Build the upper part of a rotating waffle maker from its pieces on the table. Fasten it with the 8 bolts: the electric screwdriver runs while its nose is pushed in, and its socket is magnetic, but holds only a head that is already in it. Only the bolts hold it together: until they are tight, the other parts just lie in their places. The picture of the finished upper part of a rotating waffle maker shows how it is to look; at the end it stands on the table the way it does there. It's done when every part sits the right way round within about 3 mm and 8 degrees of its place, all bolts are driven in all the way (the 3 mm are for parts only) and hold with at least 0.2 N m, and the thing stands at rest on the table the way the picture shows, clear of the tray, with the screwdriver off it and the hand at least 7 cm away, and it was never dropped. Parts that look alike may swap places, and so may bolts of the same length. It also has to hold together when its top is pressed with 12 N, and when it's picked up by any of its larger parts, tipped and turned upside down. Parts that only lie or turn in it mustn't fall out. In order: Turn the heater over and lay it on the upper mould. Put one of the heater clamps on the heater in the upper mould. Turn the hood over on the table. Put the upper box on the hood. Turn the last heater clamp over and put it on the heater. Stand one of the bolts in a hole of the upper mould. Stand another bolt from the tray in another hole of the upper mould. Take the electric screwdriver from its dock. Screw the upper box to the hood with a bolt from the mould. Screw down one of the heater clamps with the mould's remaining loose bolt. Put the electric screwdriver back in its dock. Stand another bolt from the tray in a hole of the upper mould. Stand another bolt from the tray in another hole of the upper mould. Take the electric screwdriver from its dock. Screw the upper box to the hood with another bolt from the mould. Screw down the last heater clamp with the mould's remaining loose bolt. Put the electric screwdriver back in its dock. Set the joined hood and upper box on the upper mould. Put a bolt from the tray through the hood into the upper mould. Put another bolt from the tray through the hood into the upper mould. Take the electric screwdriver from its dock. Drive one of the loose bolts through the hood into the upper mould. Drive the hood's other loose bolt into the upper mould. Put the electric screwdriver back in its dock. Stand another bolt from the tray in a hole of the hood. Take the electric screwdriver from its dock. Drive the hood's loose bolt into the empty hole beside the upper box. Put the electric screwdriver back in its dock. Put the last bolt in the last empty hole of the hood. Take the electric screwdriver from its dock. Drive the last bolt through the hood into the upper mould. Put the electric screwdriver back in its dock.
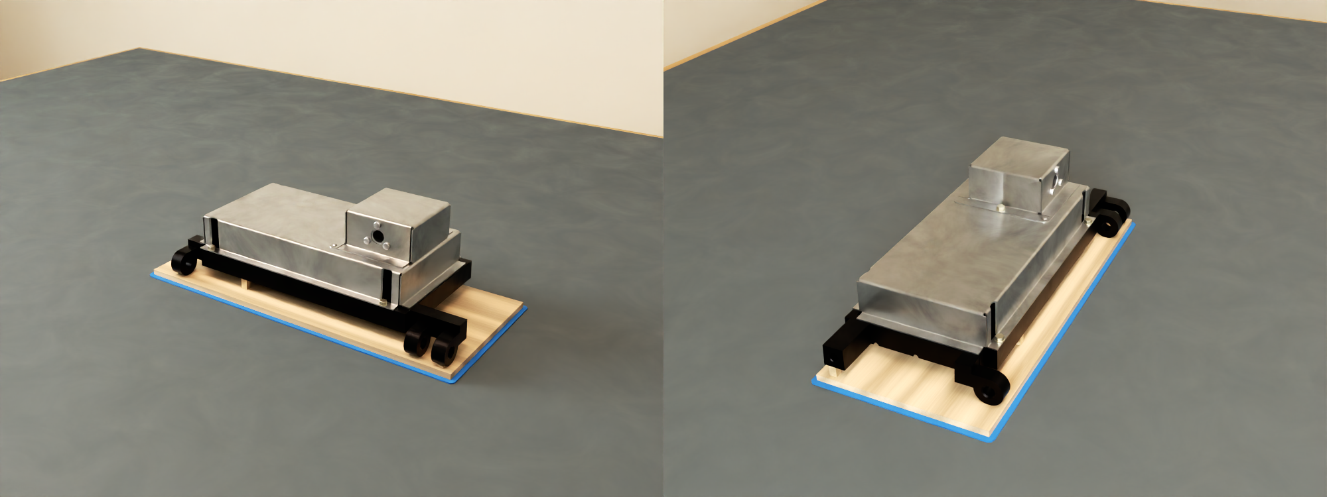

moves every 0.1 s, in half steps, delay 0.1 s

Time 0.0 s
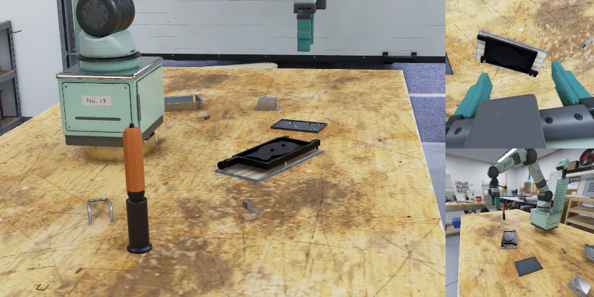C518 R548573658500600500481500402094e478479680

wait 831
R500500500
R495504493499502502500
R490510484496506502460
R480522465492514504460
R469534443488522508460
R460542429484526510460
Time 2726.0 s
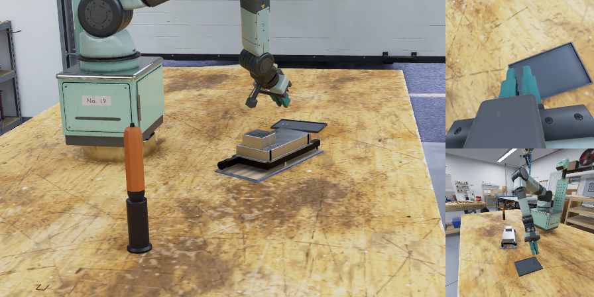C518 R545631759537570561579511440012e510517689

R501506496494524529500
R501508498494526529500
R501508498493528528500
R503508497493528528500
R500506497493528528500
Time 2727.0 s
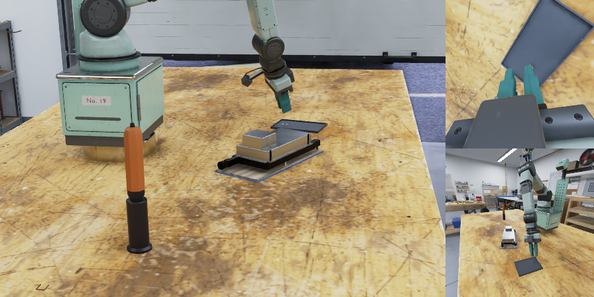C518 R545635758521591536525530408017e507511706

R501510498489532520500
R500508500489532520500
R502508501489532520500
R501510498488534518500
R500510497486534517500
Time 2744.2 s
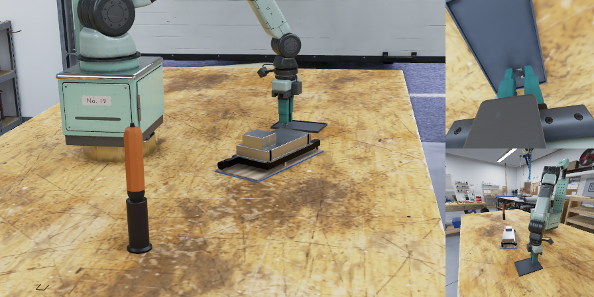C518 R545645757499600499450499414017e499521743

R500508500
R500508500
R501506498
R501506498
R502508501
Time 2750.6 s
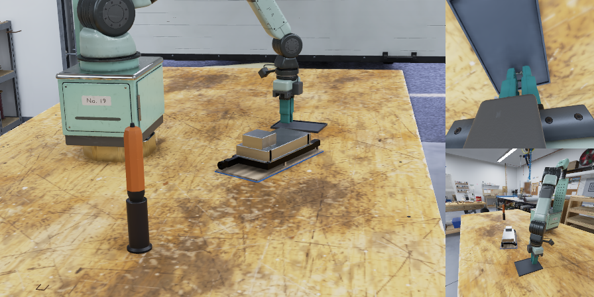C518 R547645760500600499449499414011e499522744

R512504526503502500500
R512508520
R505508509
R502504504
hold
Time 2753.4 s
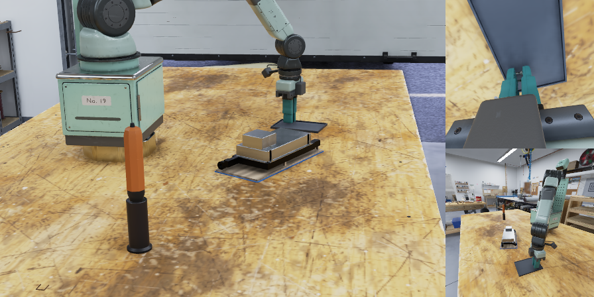C518 R549647764500600500449500414011e499526745

R500506500
R500506500
R500500500
hold
hold
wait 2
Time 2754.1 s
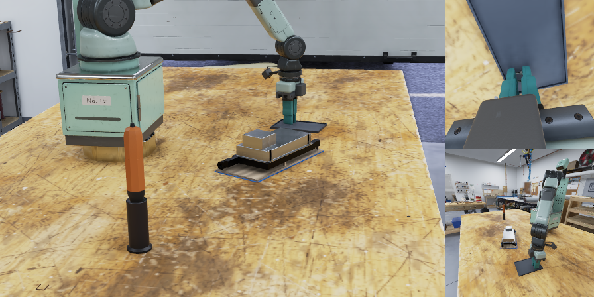C518 R549647764500600500448500414011e500527745

hold
hold
hold
hold
hold
hold
hold
hold
hold
hold
hold
hold
hold
hold
hold
hold
hold
hold
hold
hold
hold
hold
hold
hold
R500500500500500500506
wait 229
R500494500
R500490500503496500500
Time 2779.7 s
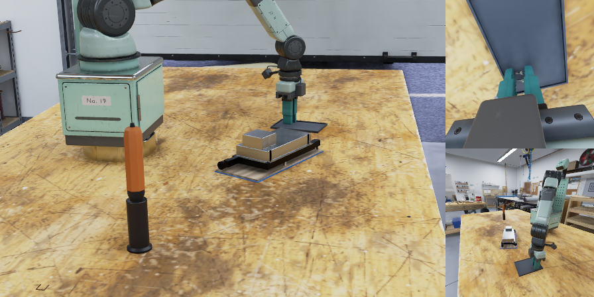C518 R549647764500600500449500414017e500526745

R500484500505488497500
R501482498509480492500
R500484500513474490500
R500488500513470490497
R499490502513466487500
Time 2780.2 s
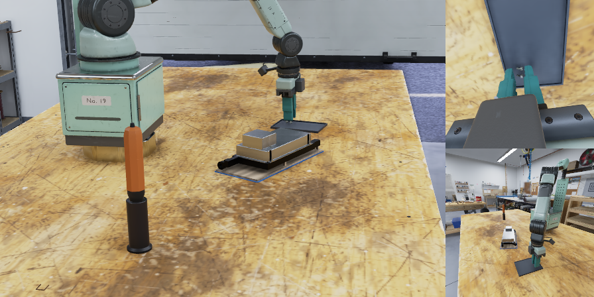C518 R549643764506599509466511407017e501520738

R499488502514468486500
R499488502514468486500
R500488500513468485500
R500490500511468483500
R500490500512468482500
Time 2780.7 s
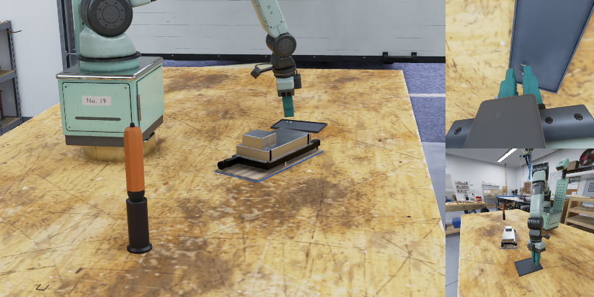C518 R549640764515596523497524403014e505515725

R499490502511468480503
R499490502511468480500
R499488502509468479500
R500488500509470479500
R499488502508470478503
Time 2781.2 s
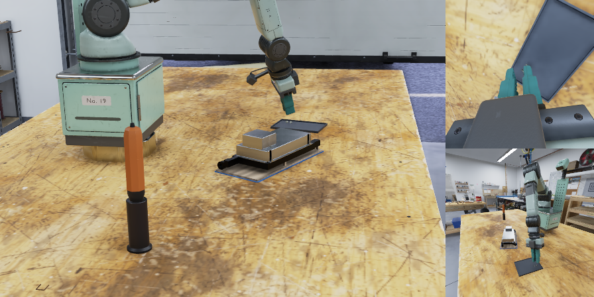C518 R549637764523590537529530409014e508514711

R500490500509470476503
R499490502509470476497
R499492502508472475500
R499492504506474474500
R498490506506474474500
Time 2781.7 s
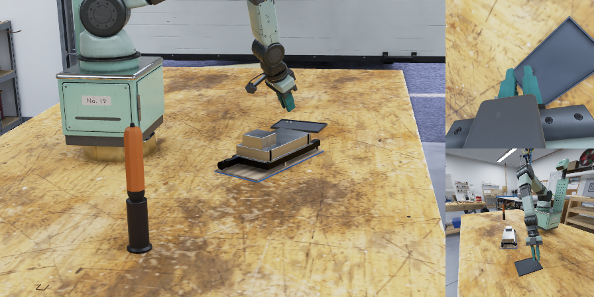C518 R549635765532580551560524424014e510517700

R497490503506474474500
R499490502504474473500
R497490503506476471503
R499492504506478471500
R497496503504480473500
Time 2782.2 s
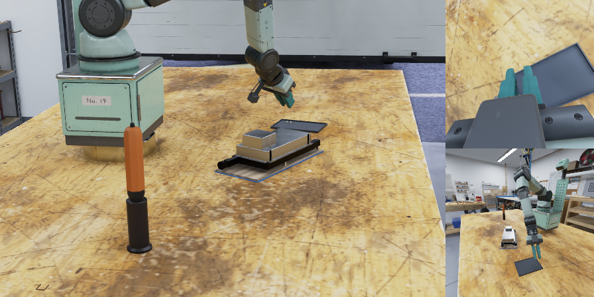C518 R548632766539568562580508440017e512519694

R497498503501482477497
R500502503500488484500
R500504503502494491500
hold
hold
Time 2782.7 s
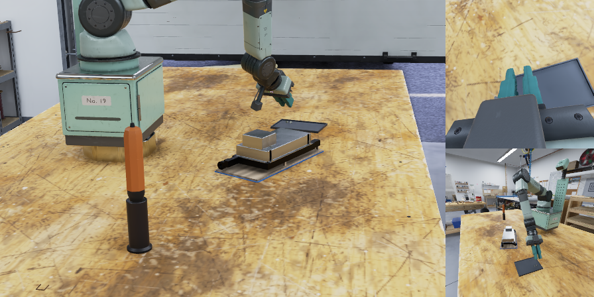C518 R548632766541564565585500447014e513522694

hold
hold
R500500500500500500503
hold
hold
R500500500500500500497
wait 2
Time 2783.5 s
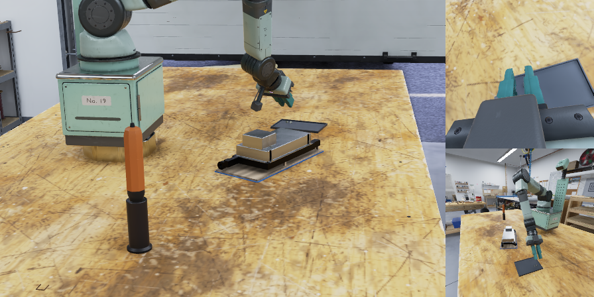C518 R548632767541564565585500447014e513522694

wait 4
R500500500500500500503
hold
hold
R500500500500500500497
hold
hold
hold
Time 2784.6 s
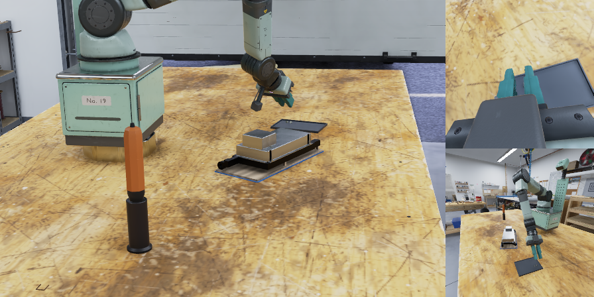C518 R548632767541564565585500447016e512522694

hold
hold
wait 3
R500500500500500500503
hold
R500500500500500500497
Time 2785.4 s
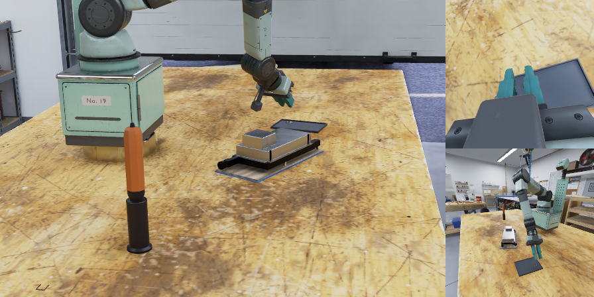C518 R548632767541564565585500447017e512522694

hold
hold
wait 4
R500500500500500500503
hold
hold
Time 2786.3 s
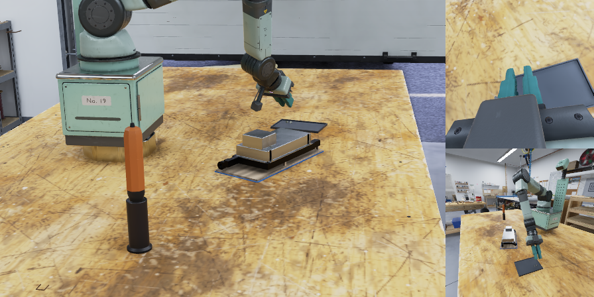C518 R548632767541564565585500447016e512522694

R500500500500500500497
hold
R500500500500500500497
hold
hold
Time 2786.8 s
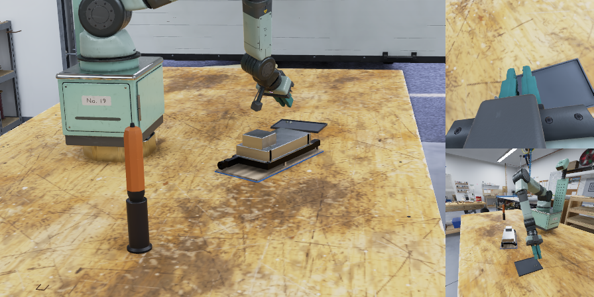C518 R548632767541564565585500447011e512522694

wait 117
R500496500
R500492500499502502500
R501492498498506509500
R501494498499512517500
R503498497498518524500
R503502497497520526500
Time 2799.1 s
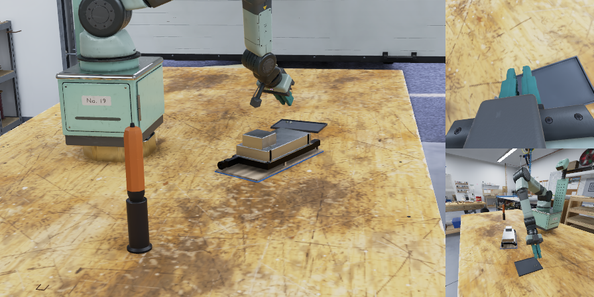C518 R548631766539569561580509440011e511519694

R503504497496524530500
R501508498496526530500
R501508498496526530500
R503508497496526527500
R504508498494528526500
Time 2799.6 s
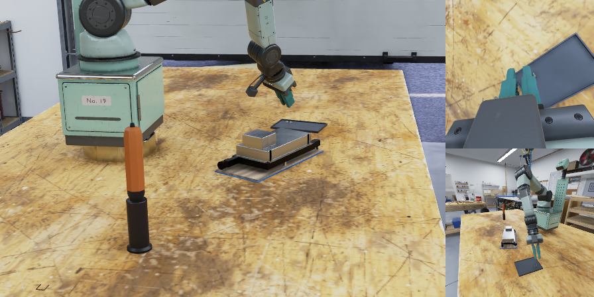C518 R549633765532579552562524425011e510516699

R503508500491528526500
R500508500491528526500
R500508500492530525505
R501508498492530522500
R501508498492530522500
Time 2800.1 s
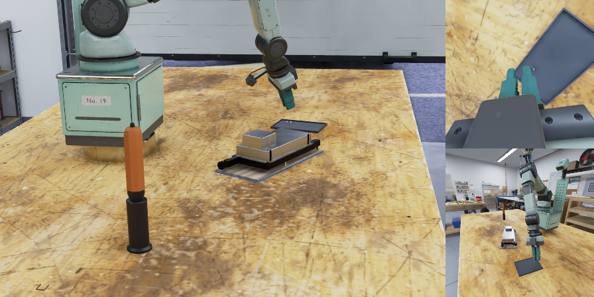C518 R549635765525589539533530411011e508513711

R503508497491532521500
R501508498489532522500
R501508498489532520500
R501510498489532520500
R501510498488534518500
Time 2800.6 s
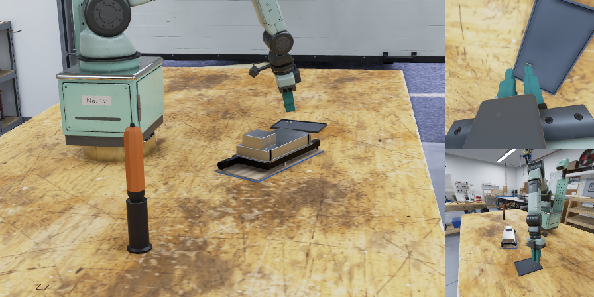C518 R549637765516595526501526403016e504513724

R501510498487534515500
R501508498487532515500
R500510500487532515500
R500508500486534514500
R500510500484534513500
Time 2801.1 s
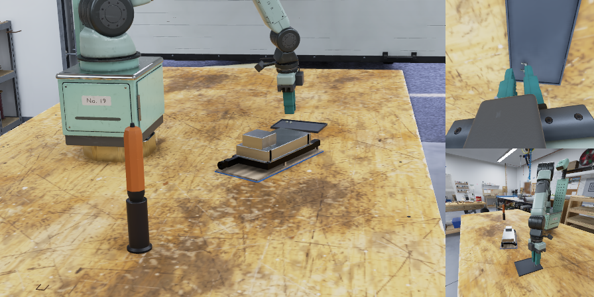C518 R549639765507599511468513406016e500517738

R501512498487530510500
R500520500488526508500
R500520500491518505500
R500518500496508502500
R501510498
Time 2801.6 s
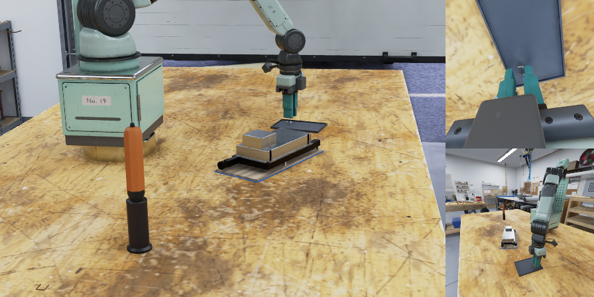C518 R550644764500600500447500415016e498524746

R501506498500500500500
hold
R500500500
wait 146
R500502500
R498504499
